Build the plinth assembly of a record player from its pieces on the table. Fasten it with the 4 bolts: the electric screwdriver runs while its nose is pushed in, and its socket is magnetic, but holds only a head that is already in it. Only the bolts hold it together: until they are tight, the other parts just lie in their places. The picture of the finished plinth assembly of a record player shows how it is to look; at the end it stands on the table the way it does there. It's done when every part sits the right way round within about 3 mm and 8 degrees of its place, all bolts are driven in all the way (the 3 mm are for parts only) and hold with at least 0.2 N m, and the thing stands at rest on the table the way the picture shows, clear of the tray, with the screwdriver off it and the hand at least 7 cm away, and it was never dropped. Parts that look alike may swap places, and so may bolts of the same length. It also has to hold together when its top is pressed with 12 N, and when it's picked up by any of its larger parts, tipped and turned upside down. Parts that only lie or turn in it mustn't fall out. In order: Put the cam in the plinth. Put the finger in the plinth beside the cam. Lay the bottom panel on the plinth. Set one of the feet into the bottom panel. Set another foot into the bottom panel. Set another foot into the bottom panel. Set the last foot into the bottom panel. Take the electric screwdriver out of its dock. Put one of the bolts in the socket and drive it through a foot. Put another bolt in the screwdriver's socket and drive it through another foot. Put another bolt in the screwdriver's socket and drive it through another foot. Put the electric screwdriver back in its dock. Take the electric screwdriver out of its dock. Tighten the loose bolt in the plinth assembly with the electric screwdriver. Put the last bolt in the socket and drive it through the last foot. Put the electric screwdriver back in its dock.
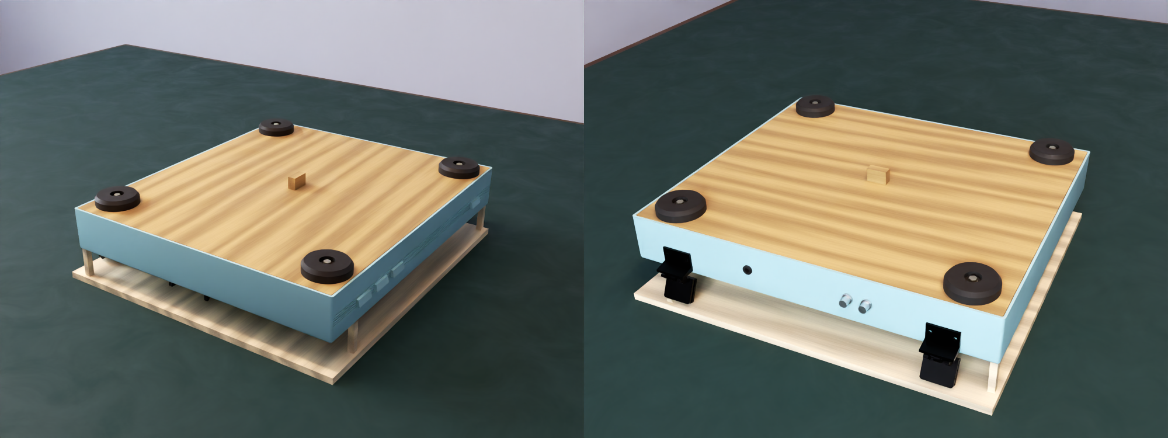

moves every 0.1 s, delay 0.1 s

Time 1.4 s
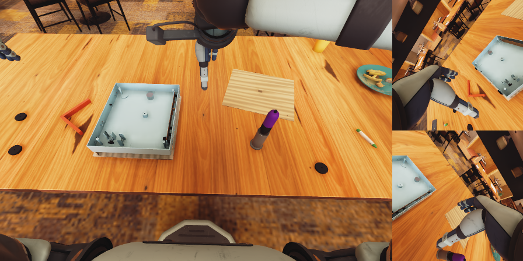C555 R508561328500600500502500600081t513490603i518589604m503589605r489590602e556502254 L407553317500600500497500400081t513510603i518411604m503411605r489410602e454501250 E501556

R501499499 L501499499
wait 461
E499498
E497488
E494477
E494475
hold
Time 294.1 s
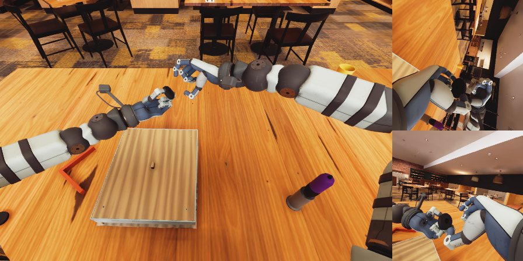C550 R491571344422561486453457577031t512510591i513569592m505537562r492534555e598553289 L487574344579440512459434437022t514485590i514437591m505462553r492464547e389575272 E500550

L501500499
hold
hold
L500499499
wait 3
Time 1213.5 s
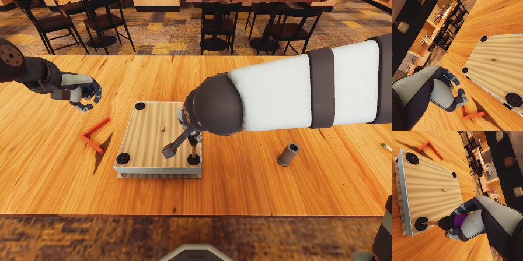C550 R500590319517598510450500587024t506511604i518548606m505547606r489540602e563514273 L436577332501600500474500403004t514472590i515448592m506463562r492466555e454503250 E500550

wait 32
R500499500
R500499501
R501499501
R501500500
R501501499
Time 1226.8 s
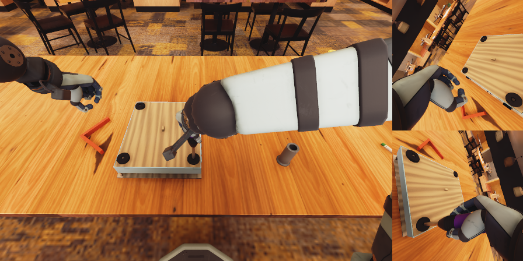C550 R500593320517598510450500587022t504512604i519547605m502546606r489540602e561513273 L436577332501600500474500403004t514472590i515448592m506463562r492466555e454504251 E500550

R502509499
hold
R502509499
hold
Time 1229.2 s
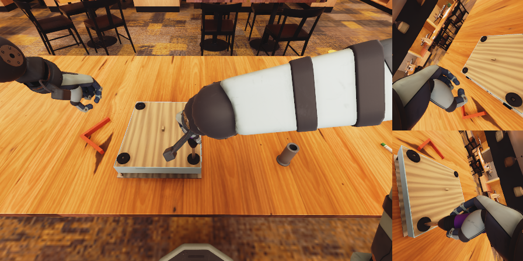C550 R500594320517598510450500587021t504512603i519547605m501545605r489540602e560514273 L436577332500600500474500403004t514472590i515448592m506463562r492466555e454504251 E500550

hold
hold
R502509498
hold
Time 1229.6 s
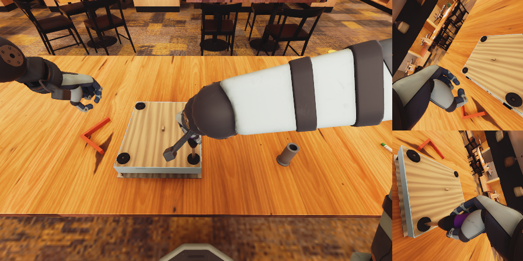C550 R500594320517598510450500587021t504512603i519547605m501545605r489540602e560514273 L436577332500600500474500403004t514472590i515448592m506463562r492466555e454504251 E500550

R502509499
hold
R502510499
hold
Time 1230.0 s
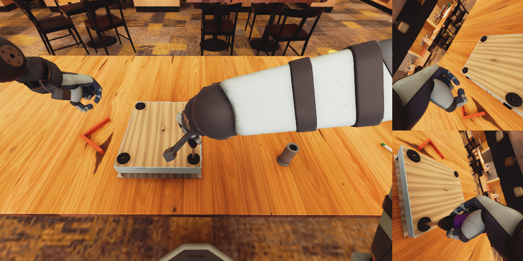C550 R500594320517598510450500587021t504512603i519547605m501545605r489540602e560514273 L436577332500600500474500403004t514472590i515448592m506463562r492466555e454504251 E500550

R502509499
hold
hold
hold
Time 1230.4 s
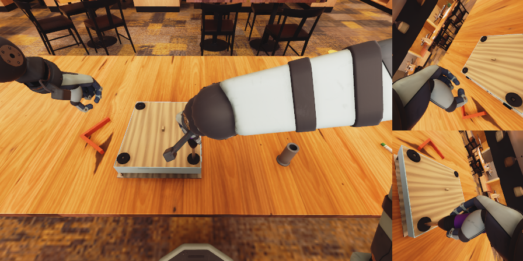C550 R500594320517598510450500587021t504512603i519547605m501545605r489540602e560514274 L436577332500600500474500403004t514472590i515448592m506463562r492466555e454504251 E500550

R502510499
hold
R502509499
R502509499
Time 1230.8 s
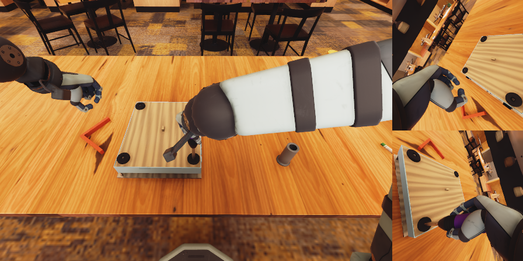C550 R500594320517598510450500587021t504512603i519547605m501545605r489540602e560514274 L436577332500600500474500403004t514472590i515448592m506463562r492466555e454504251 E500550

hold
R503509499
Rt517539487
R503510499t515539487
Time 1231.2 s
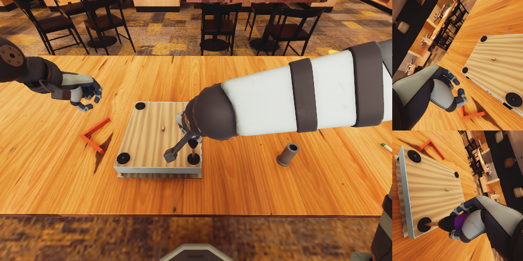C550 R500595320517598510449500586019t500513603i519546605m501544605r489540602e561514274 L436577332501600500474500403004t514472590i515448592m506463562r492466555e454504251 E500550

hold
R501509499
hold
hold
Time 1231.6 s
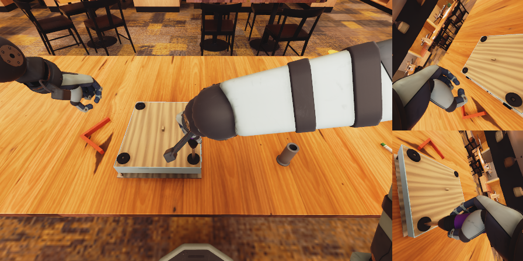C550 R500595320517598510450500587020t502513603i519547605m501544605r489540602e560514274 L436577332500600500474500403004t514472590i515448592m506463562r492466555e454504251 E500550

hold
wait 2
R502510498
hold
hold
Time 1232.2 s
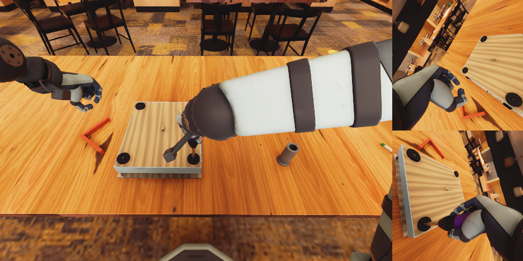C550 R500595320517598510450500587020t502513603i519547605m501544605r489540602e560514274 L436577332500600500474500403004t514472590i515448592m506463562r492466555e454504251 E500550

R501509499
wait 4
R502507498t512535490i497481491m503491495
R502503498t512532492i497483492m503492496
R501500498t512529493i497484493m503493496
Rt511527494i496485493
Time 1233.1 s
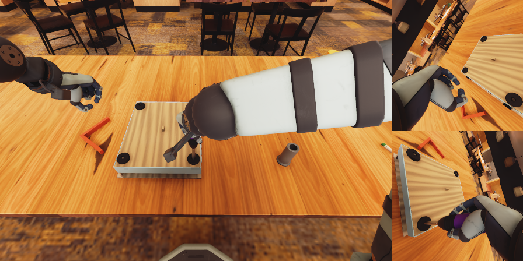C550 R500594320518598510450500587020t503513603i522547605m502545606r489540602e560513273 L436577332501600500474500403004t514472590i515448592m506463562r492466555e454504251 E500550

Rt510526495i495486494
R500502498t509525495m501492496
Rt509524496i501485494
Rt508524496i501486494m501493496
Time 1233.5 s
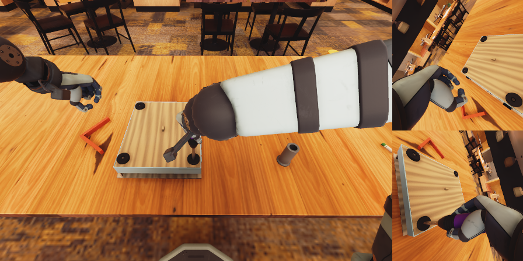C550 R500594320518598510450500587022t504513603i516548606m503545606r489540602e560513272 L436577332500600500474500403004t514472590i515448592m506463562r492466555e454503251 E500550

hold
Rt507523496i500486495
Ri499487495
Ri499487495
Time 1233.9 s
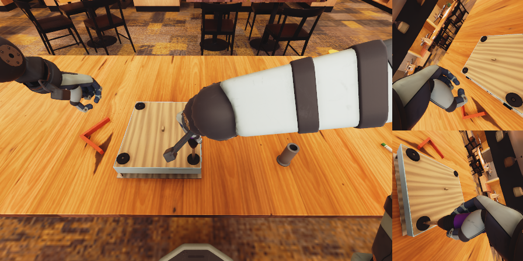C550 R500594320518598510450500587022t504513603i518548606m504545606r489540602e560513272 L436577332500600500474500403004t514472590i515448592m506463562r492466555e454503250 E500550

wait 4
Rt506522496
hold
hold
hold
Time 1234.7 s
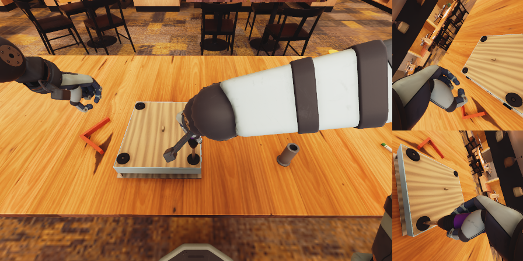C550 R500594320518598510450500587022t504513603i518548606m504545606r489540602e560513272 L436577332500600500474500403004t514472590i515448592m506463562r492466555e454503251 E500550

Ri499488495
hold
hold
hold
hold
hold
hold
hold
Rt506522496
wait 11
Rt505522496
hold
hold
